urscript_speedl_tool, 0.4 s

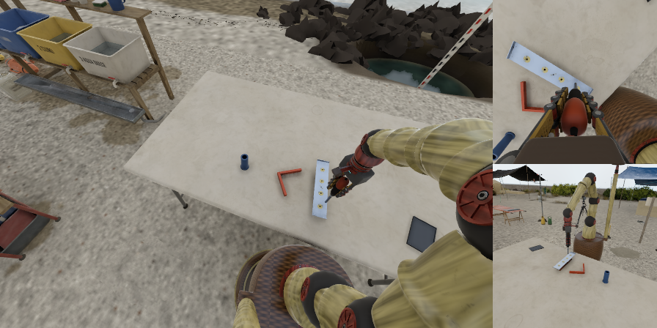R 360 683 308, -2 100 -4, 33 -3 -94, 31. Base. Camera 874, 0 85 53, 100 0 0

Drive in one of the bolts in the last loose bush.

speedl(in_tool([-0.013, 0.023, 0.020, 0.10, 0.07, -0.08]), a=5)
rq_move(226)
set_base([0.000, 0.000, 0.000])
